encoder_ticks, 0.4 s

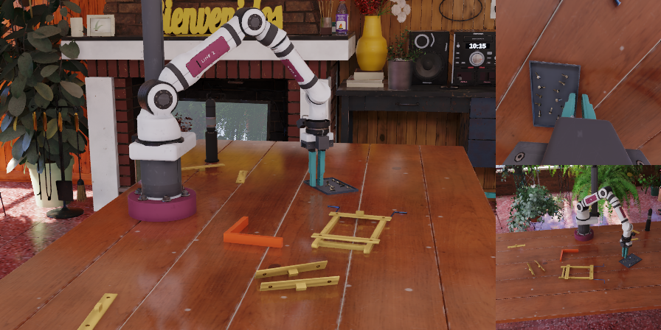R joints -37 49 91 -12 47 81, 358 269 24, -1 0 -100, -84 -55 1, 12. Camera 556 -1611 514, -20 95 -23, 98 20 -1
1629,2608,3084,1912,2577,2973,12

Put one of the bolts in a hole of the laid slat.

1569,2613,3011,1831,2667,3071,12
